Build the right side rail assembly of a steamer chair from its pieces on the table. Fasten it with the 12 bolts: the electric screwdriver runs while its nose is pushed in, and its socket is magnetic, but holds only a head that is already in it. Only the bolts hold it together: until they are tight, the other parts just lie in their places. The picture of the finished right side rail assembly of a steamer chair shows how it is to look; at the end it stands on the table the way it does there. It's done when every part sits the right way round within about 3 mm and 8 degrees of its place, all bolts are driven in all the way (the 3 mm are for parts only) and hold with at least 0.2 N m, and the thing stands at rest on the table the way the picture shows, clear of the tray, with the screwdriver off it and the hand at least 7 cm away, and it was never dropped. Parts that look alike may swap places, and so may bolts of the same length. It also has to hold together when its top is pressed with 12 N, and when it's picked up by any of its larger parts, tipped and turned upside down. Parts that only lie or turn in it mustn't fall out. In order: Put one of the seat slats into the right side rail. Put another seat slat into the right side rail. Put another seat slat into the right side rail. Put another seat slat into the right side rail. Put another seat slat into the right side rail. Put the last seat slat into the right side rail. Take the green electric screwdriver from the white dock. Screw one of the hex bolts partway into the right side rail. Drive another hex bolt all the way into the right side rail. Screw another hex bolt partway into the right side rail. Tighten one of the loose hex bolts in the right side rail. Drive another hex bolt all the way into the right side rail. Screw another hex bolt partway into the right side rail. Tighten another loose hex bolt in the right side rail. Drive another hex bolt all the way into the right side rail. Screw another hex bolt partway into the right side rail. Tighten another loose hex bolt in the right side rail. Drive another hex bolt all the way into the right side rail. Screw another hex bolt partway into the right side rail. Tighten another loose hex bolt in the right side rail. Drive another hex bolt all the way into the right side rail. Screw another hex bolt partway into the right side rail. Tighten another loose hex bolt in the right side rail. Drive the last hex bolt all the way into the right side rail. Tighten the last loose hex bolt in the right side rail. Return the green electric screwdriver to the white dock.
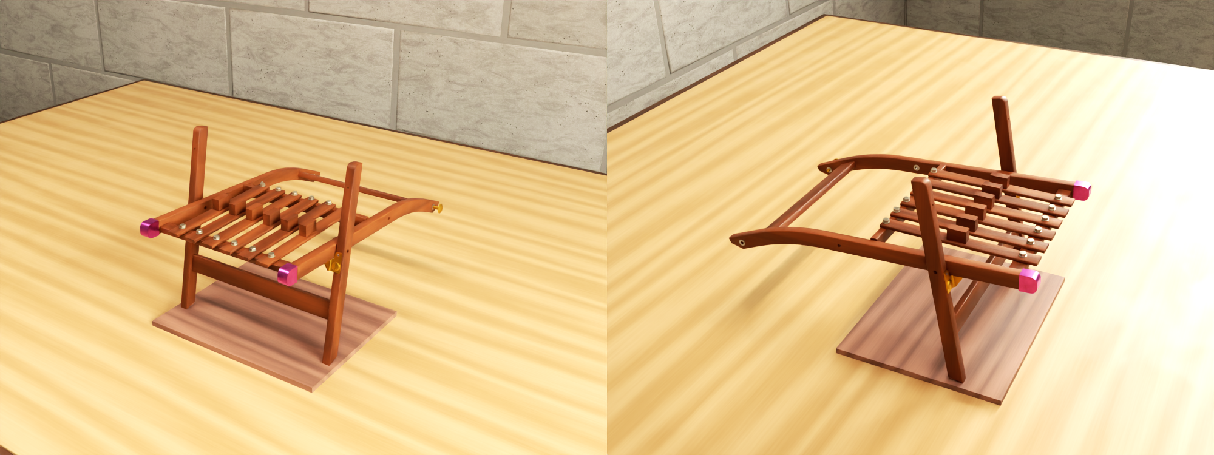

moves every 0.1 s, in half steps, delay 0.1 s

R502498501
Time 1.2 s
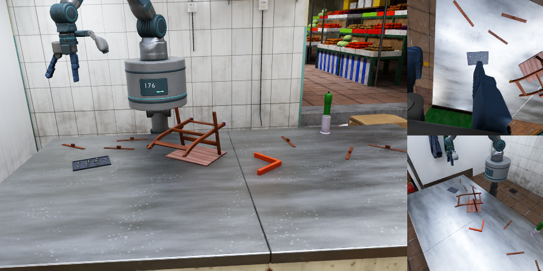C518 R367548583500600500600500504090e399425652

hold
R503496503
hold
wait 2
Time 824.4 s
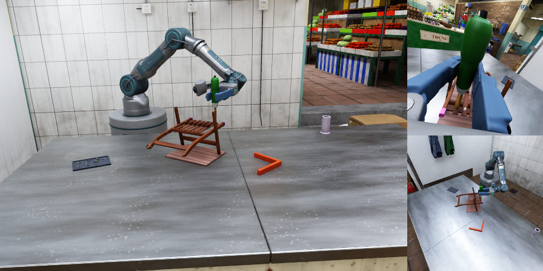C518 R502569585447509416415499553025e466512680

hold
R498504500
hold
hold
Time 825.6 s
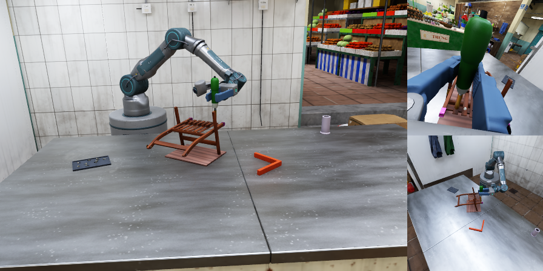C518 R502569585447510416415500553025e466512680

hold
R499502502
R499502502
hold
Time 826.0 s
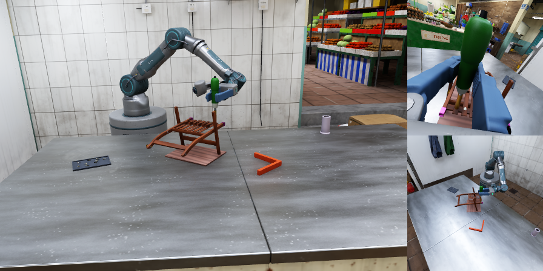C518 R502569585448510415415500552025e466512680

hold
R498502500
hold
hold
hold
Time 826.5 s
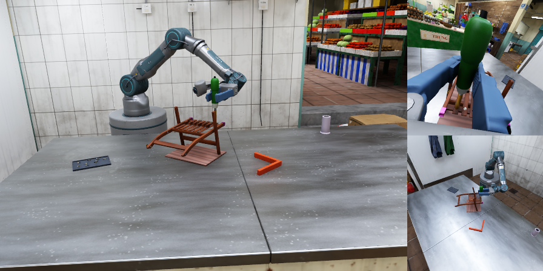C518 R502569585447510416415500553025e466512680

hold
hold
hold
hold
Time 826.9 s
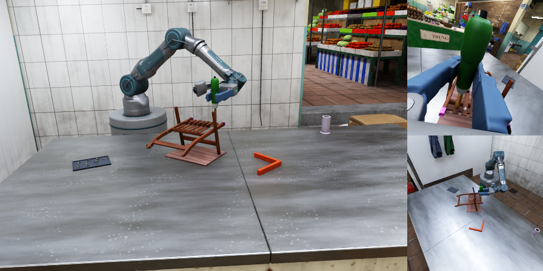C518 R502569585447510416415500553025e466512680

hold
hold
hold
hold
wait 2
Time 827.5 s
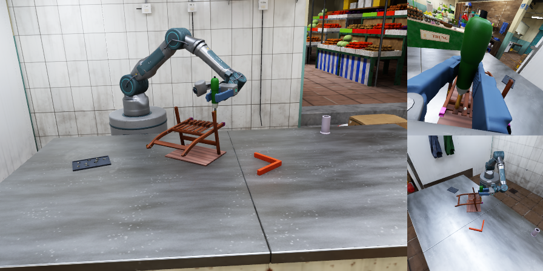C518 R502569585447510416415500553025e466513680

hold
hold
hold
R498500500
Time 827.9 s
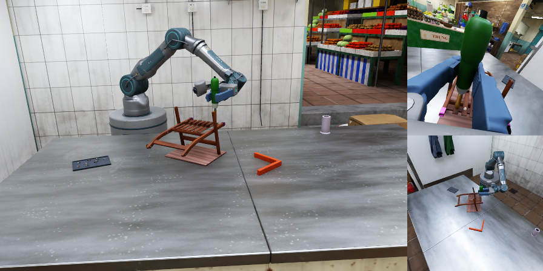C518 R502569585447510416415500553025e466513680

R498496500
R498494500
R496496499501500498500
R492500492507500494500
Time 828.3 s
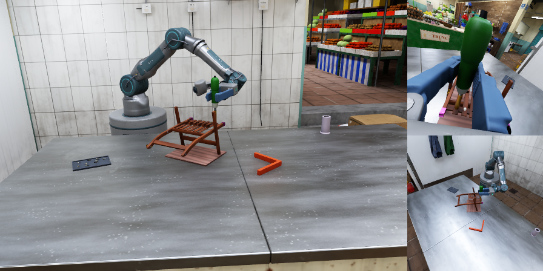C518 R502569585447510416415499553025e466512680

R488502484514500489500
R485506479519500485500
R482508477523500484500
R482510475525500484500
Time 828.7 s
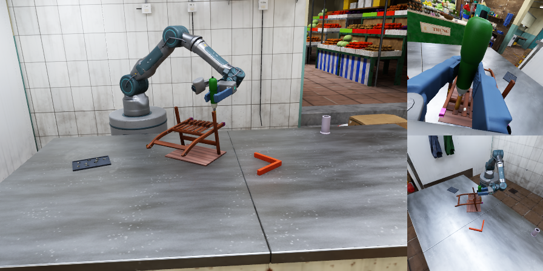C518 R500570581449524418415500553025e461508679

R482512475525502484500
R482512475525500482500
R482512477523500482500
R485512481519500485500
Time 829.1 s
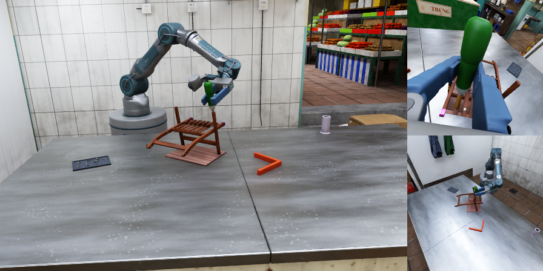C518 R497573576453545424415500553025e456505677

R489508486514502491500
R492504492507500494500
R495498497
R496492499
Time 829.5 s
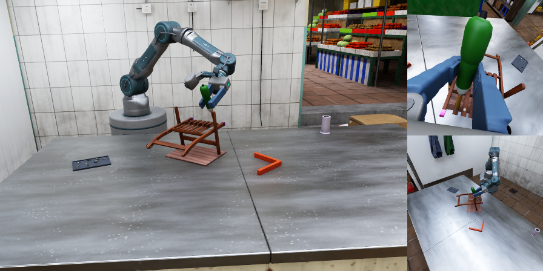C518 R495575574456555429415499553025e454504675

R495486497
R493480496
R490476492
R489476490
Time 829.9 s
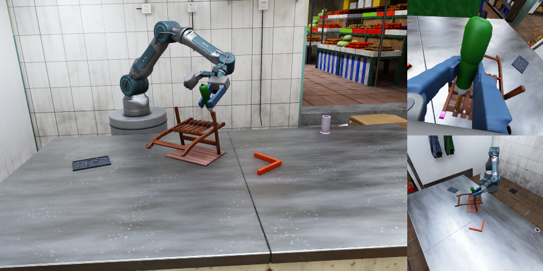C518 R494573573456555429415500553025e453504675

R492480492
R495488497
hold
hold
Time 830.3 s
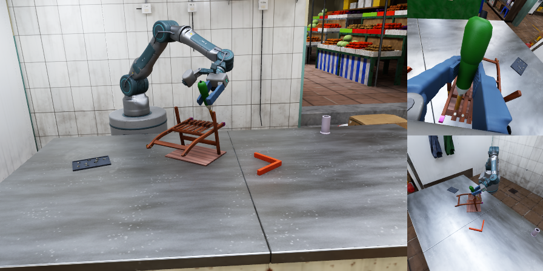C518 R493571571456555429415500553025e452503674

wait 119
R492494502500504498500
R474486504500510490500
R452480507500518482500
R427476511499526471500
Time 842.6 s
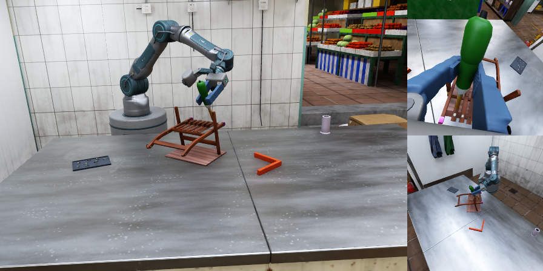C518 R492570571455556430417502555025e451503674

R410480517500536467500
R399488524500542463500
R396496529499546461500
R395502535499550459500
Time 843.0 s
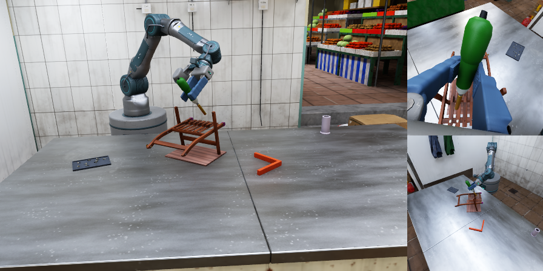C518 R472567574454567442437522575025e437492677

R399506540497554460500
R406512545497554462500
R412518547498554464500
R421518547496556464500
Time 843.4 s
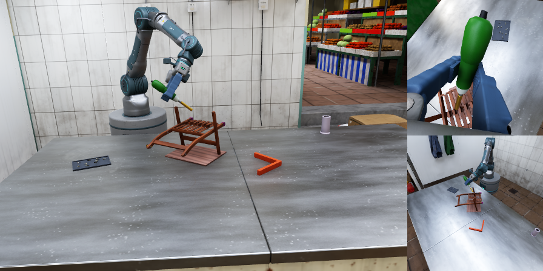C518 R452570582455578457477536590025e426485682

R429518547496558466500
R440520549497558468500
R448522549497558470500
R455524545495558470500
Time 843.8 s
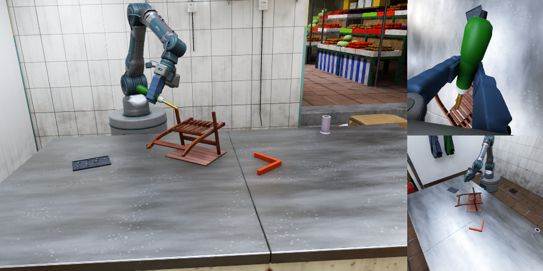C518 R439575591461587471523539589025e418482686

R463522542495558470500
R470522538496560472500
R479520534496560474500
R486518528496560476500
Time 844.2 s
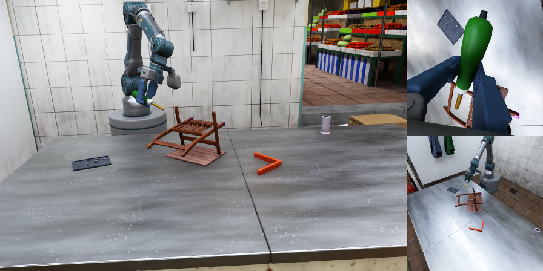C518 R432580599470594483565533568025e413480688

R489518523496560476500
R493516516496562476500
R498516511497562478500
R502512501499562478500
